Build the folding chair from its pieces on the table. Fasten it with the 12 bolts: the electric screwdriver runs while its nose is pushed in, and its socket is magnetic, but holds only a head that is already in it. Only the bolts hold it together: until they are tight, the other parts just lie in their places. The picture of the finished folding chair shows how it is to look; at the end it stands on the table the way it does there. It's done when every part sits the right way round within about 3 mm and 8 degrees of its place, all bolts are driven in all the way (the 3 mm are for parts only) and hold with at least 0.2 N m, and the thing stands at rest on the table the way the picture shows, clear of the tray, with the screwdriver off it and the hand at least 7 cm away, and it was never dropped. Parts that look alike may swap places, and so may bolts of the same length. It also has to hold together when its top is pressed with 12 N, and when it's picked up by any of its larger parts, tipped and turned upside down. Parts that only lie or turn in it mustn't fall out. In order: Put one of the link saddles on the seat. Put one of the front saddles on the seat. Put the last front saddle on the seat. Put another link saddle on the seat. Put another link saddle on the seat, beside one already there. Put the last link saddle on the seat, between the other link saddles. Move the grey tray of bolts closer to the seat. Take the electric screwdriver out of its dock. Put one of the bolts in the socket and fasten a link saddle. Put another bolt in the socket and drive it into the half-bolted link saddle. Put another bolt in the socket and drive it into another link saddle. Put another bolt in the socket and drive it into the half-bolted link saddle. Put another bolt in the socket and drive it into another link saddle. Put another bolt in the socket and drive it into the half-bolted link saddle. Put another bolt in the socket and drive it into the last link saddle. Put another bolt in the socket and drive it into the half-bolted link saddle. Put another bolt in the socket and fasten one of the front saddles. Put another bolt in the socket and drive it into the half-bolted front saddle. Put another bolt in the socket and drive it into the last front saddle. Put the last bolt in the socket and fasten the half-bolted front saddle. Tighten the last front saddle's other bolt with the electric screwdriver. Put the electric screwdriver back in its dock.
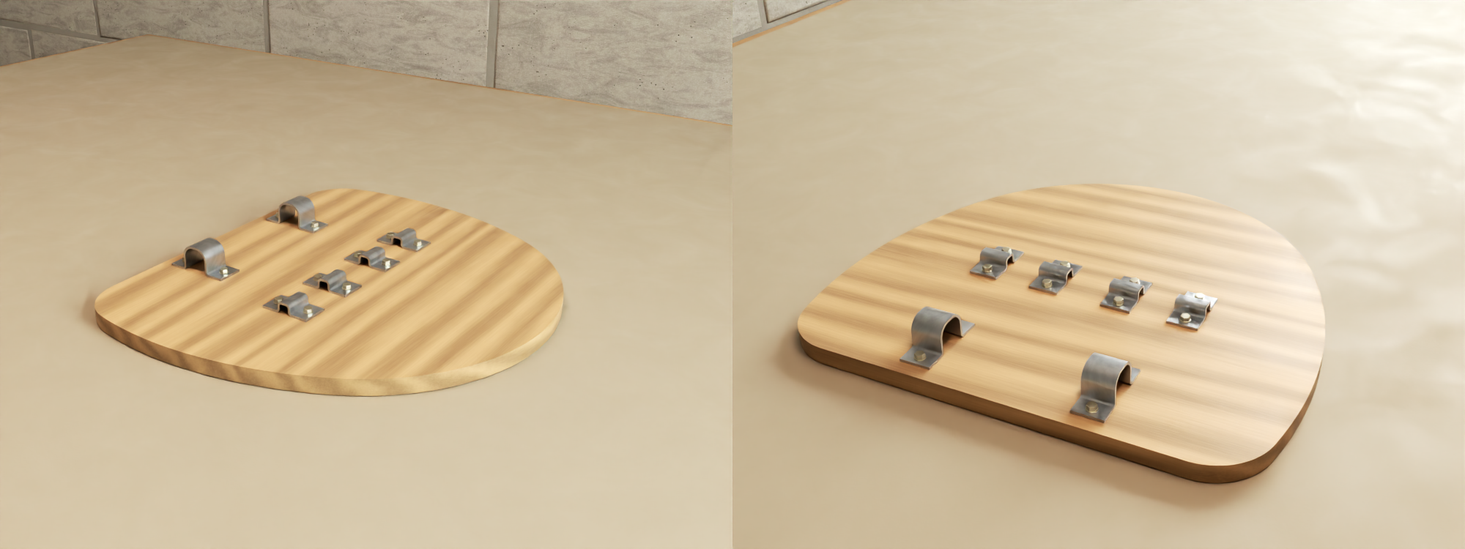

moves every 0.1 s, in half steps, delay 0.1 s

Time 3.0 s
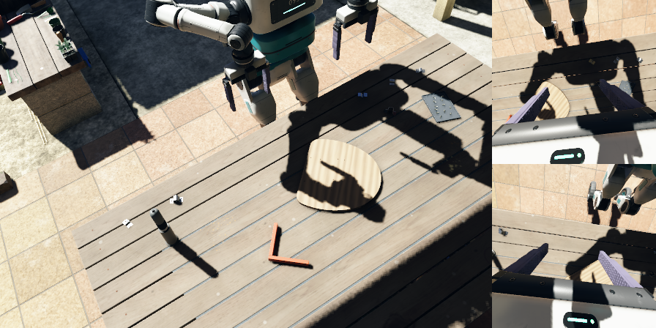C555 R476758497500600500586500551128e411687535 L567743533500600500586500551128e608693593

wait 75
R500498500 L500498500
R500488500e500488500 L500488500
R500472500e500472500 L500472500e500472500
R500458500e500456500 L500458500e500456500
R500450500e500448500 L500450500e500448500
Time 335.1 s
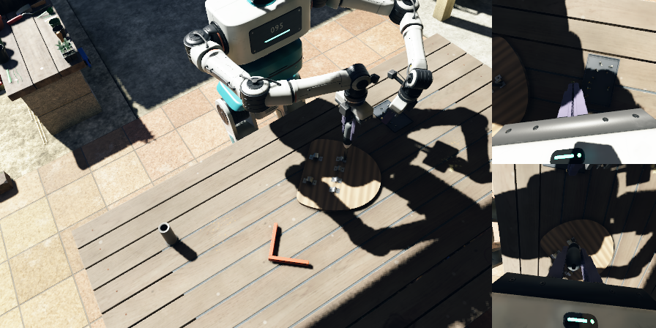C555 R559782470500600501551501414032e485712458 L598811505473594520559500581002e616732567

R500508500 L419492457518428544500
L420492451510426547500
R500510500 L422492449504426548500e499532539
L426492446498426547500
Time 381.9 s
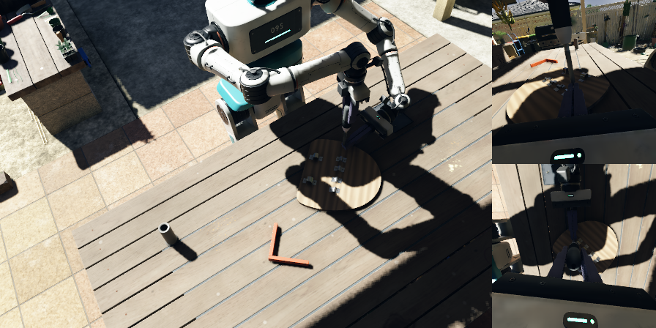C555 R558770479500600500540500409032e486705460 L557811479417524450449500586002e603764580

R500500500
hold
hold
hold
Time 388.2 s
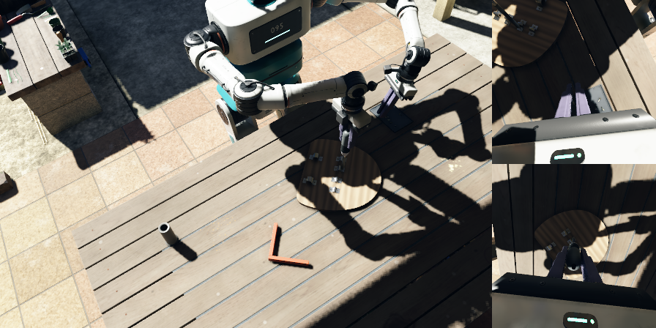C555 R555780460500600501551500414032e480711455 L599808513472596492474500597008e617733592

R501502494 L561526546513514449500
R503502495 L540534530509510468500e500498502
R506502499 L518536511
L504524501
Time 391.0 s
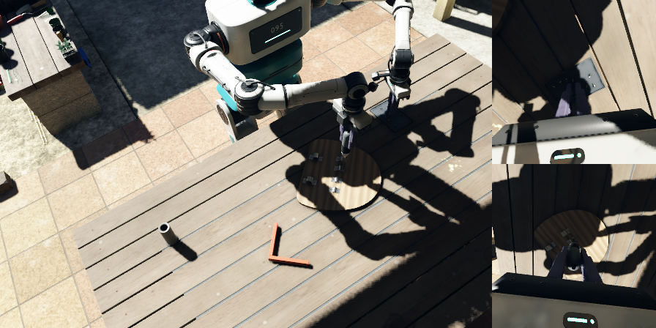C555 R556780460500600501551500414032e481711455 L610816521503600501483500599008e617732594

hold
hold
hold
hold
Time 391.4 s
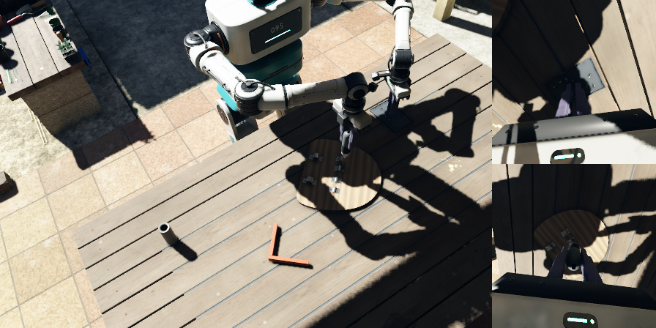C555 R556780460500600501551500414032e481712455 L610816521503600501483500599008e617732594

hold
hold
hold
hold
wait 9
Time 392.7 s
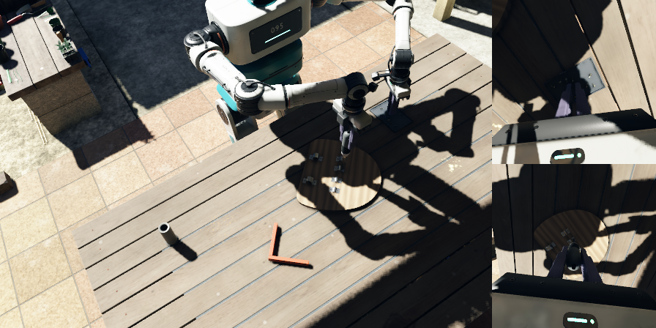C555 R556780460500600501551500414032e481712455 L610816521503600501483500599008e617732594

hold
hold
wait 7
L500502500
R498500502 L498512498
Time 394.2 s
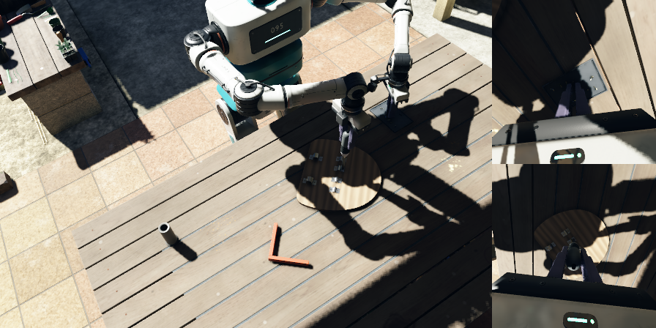C555 R555781460500600500550500414032e480712455 L609820521503600501483500599008e617734593

R497500496 L500514500
R501500496
R503500495 L500502500500500500503
R504500499 L500502500500498500503
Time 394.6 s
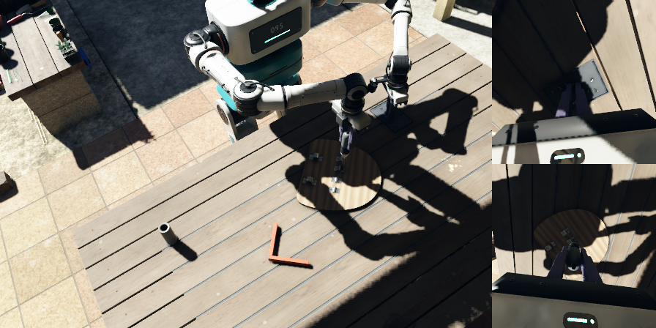C555 R555781459500600501551501414032e480712455 L609822521503600501483500599008e617735592

R505500503 L500502500500498500503
L500502500500500500503
R503500504 L500502500500502500488
R498500502
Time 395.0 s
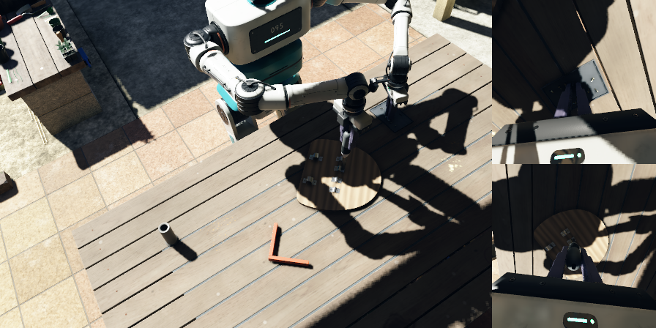C555 R556781460500600500551500414032e481712456 L609822521503600501482500598011e617735592

R496500503
R498500500
R498500498
R500500498
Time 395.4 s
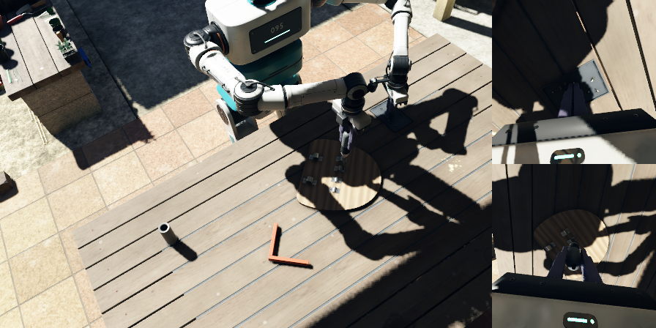C555 R556781460500600500551500414032e480712455 L609822521503600501483500599002e617735592

R501500496
R502500498
hold
R502502500
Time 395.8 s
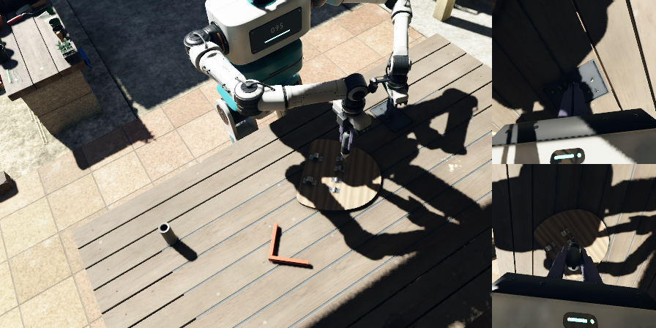C555 R556781459500600501551501414032e481712455 L609822521503600501483500599002e617735592

hold
hold
hold
hold
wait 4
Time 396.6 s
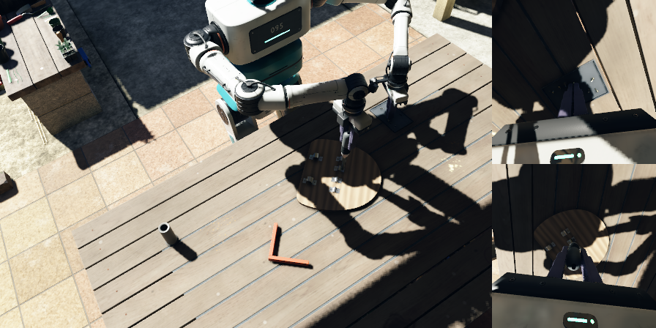C555 R556781459500600501551501414032e481712456 L609822521503600501483500599002e617735592

hold
hold
hold
hold
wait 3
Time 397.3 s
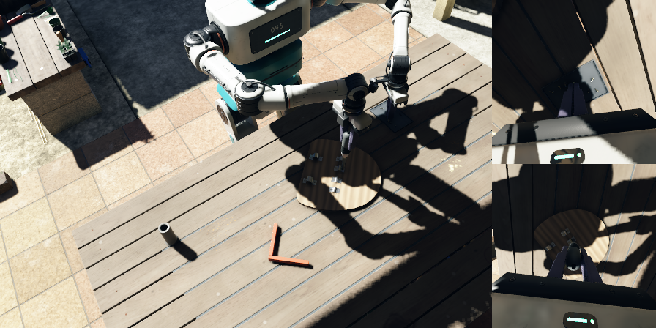C555 R556781459500600501551501414032e481712456 L609822521503600501483500599002e617735592

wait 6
L500496500
R500504498 L500474500
R500506498 L495452493499498504500
R500508498 L471448473496492521500
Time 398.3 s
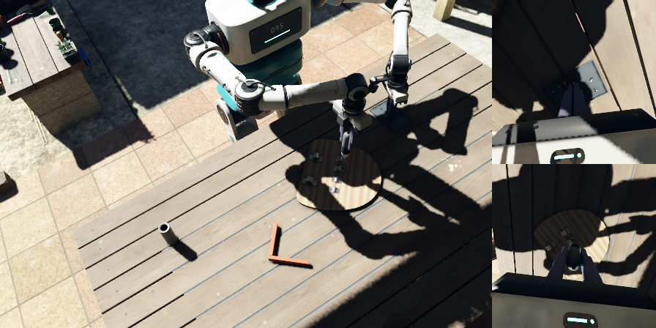C555 R556781459500600501551501414032e481712455 L609820521503600501483500599002e617734593

R500510500 L443460451491486540500
R500510500 L420474435485482555500
L406486427482480562500
L403490420479480565500
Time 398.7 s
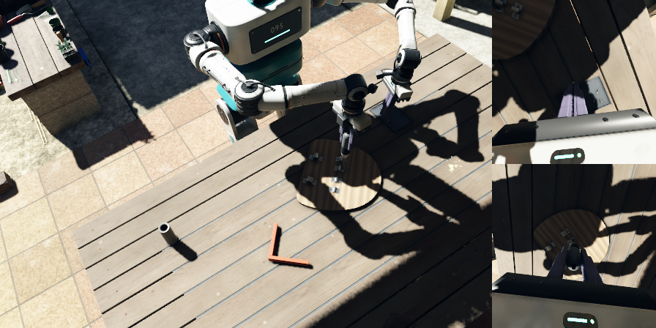C555 R556782459500600501551501414032e481712455 L598811512477597494474500596002e617734590

R500508500 L406488415475480563500
R500510500 L410484414472478562500
L412486416472478560500e481552487
L416498417472480552500
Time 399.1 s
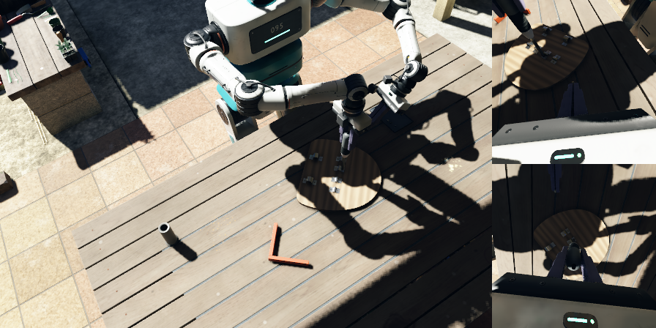C555 R556782460500600501551501414032e481712455 L577808494438573473459500591002e614743586

L424514426475484541500
L438534450486490523500
R498508498 L455544475495496509500
L472538491
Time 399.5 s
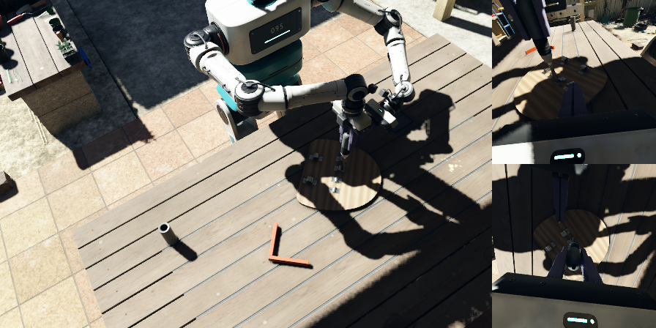C555 R556782460500600501551501414032e481713455 L560810479423546455450500586002e608756581

R500508500 L486528498
R500508500 L496520501500500498500
L500516502
L500510502
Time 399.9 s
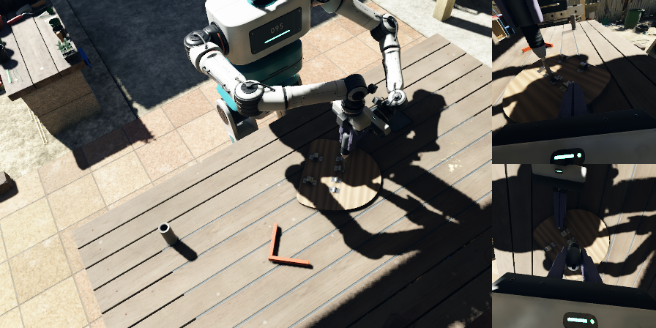C555 R556782460500600500551500414032e481713455 L556817478423545455449500586002e606760579

R500510498
hold
hold
R500508500
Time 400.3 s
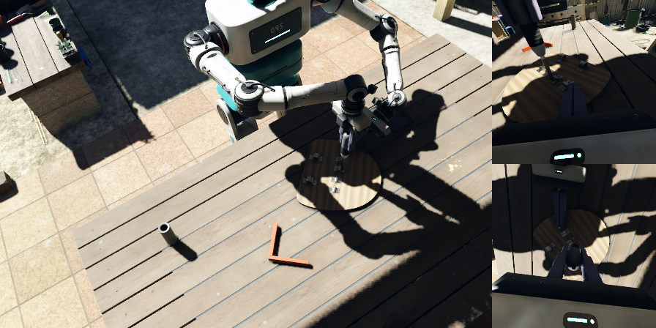C555 R556782460500600501551501414032e481713455 L556817478423545454449500586002e605760579

R500510500
hold
hold
hold
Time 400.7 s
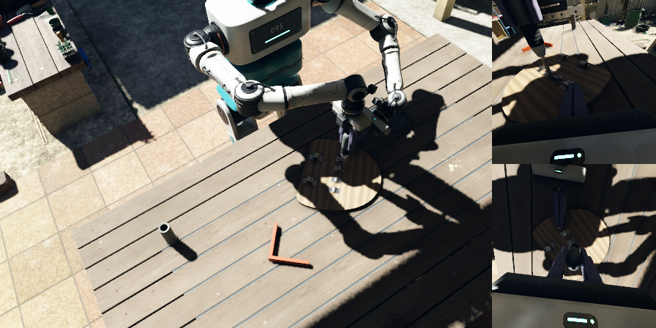C555 R556783460500600500551500414032e481713455 L556817478423545454449500586002e605760579

hold
hold
hold
hold
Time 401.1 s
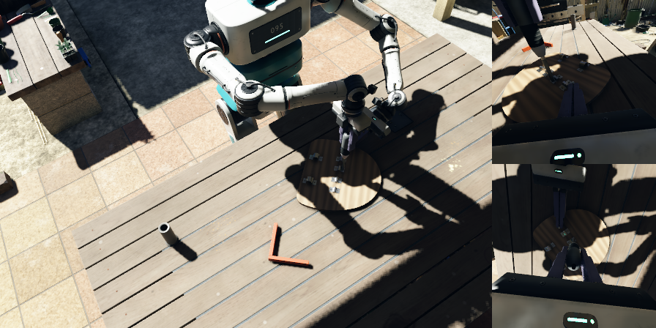C555 R556783460500600500551500414032e481713455 L556817478423545454449500586002e605760579

hold
hold
hold
hold
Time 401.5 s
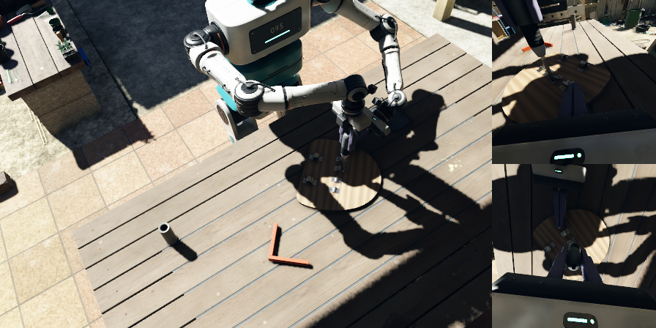C555 R556783460500600500551500414032e481713455 L556817478423545454449500586002e605760579

hold
hold
hold
hold
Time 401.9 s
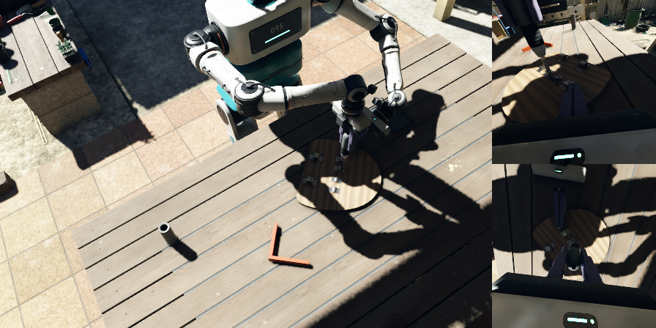C555 R556783460500600500551500414032e481713455 L556817478423545454449500586002e605760579

hold
R500502500
R500498500
R500500500
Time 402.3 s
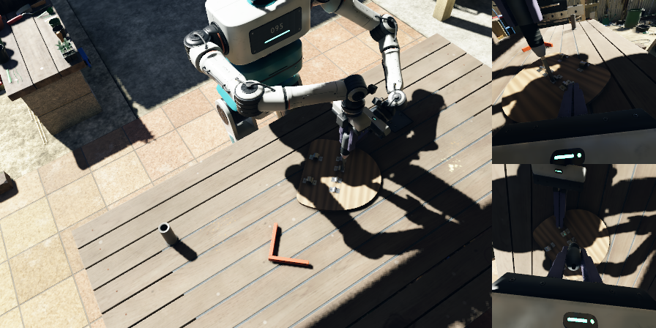C555 R556782460500600500551500414032e481713455 L556817478423545454449500586002e605760579

hold
hold
hold
hold
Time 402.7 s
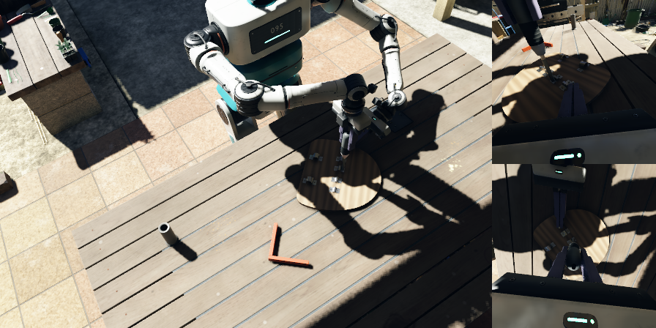C555 R556782460500600500551500414032e481713455 L556817478423545455449500586002e605760579

R496496501
R484480503
R473476507e477480486
R469490509 Le500498500
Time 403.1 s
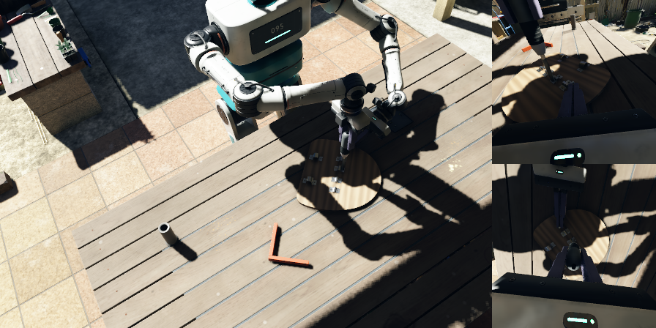C555 R555781460501600500551499414032e479712454 L556817478423545455449500586002e605760579

R479510510e484500493
R491516506 L500506500
R498506498
R500508498
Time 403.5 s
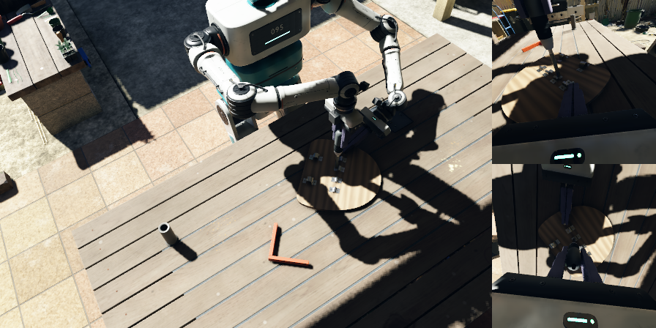C555 R550781462500600500551500414032e475711452 L556817478423545455449500586002e606761580

R500512498
R500514498
R500514498
hold
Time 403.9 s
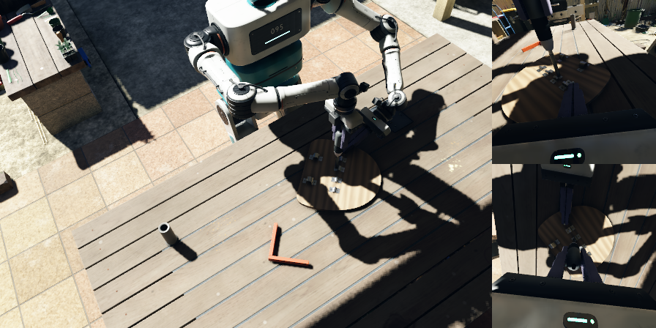C555 R550782461500600500551500414032e475711452 L556817478423545455449500586002e606761579

R498512500
hold
hold
hold
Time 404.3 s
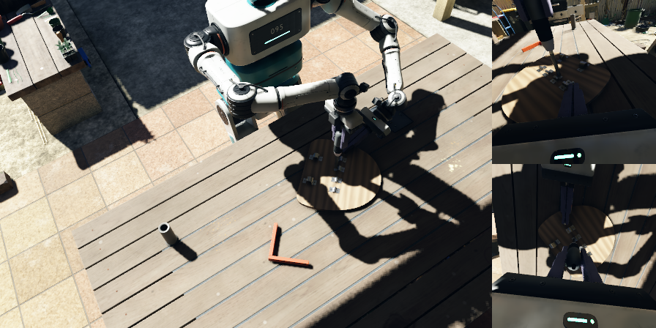C555 R550782462500600501551500414032e475711452 L556817478423545455449500586002e606761579

R501512504
hold
R498512498
hold
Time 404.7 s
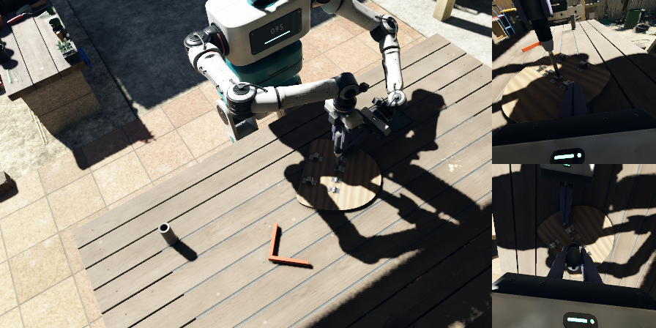C555 R550782461500600499550499414032e475711452 L556817478423545455449500586002e606761579

hold
hold
hold
hold
